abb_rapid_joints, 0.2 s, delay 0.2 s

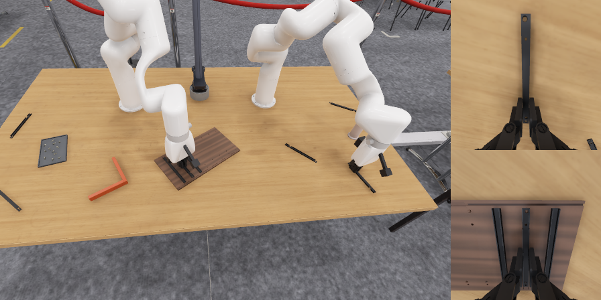R joints 65 22 -32 129 21 34 -17, 456 -85 794, 0 0 -100, 57 -82 0, 9. L joints 5 38 -40 110 34 44 -38, 522 611 786, 0 0 -100, 27 -96 0, 9. Camera 1005 -18 1514, -63 11 -77, 11 99 6
T_ROB_R: MoveAbsJ [64.6,21.8,-32.3,128.9,20.6,34.1,-17.5], vmax, fine, tool0;
T_ROB_R: g_MoveTo 8.7;
T_ROB_L: MoveAbsJ [5.4,38.2,-39.8,110.1,34.4,44.1,-38.4], vmax, fine, tool0;
T_ROB_L: g_MoveTo 8.8;

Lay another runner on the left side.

T_ROB_R: MoveAbsJ [64.9,21.1,-32.7,128.9,19.8,34.7,-17.0], vmax, fine, tool0;
T_ROB_R: g_MoveTo 22.0;
T_ROB_L: MoveAbsJ [7.0,35.3,-41.6,111.2,32.2,45.5,-37.1], vmax, fine, tool0;
T_ROB_L: g_MoveTo 0.0;
